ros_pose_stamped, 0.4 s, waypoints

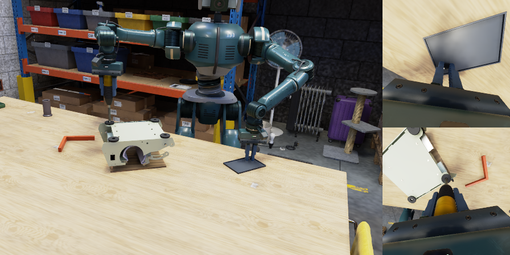R 452 -442 254, -1 0 -100, 0 -100 0, 35. L 477 147 15, -1 0 -100, 5 -100 0, 13. Base. Camera 1680 -133 579, -94 2 -35, 0 100 6
right_pose: {position: {x: 0.4520, y: -0.4423, z: 0.2545}, orientation: {x: -1.000, y: 0.002, z: 0.003, w: 0.002}}
right_gripper: {position: 0.0347}
left_pose: {position: {x: 0.4770, y: 0.1467, z: 0.0151}, orientation: {x: 1.000, y: 0.026, z: -0.003, w: 0.001}}
left_gripper: {position: 0.0131}
base: {forward: 0.0000, left: 0.0000, turn_left: 0.000}

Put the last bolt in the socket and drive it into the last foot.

right_pose: {position: {x: 0.4539, y: -0.4441, z: 0.2479}, orientation: {x: -1.000, y: 0.002, z: 0.001, w: 0.000}}
right_gripper: {position: 0.0001}
left_pose: {position: {x: 0.4828, y: 0.1512, z: 0.0171}, orientation: {x: 1.000, y: 0.026, z: -0.003, w: 0.000}}
left_gripper: {position: 0.0001}
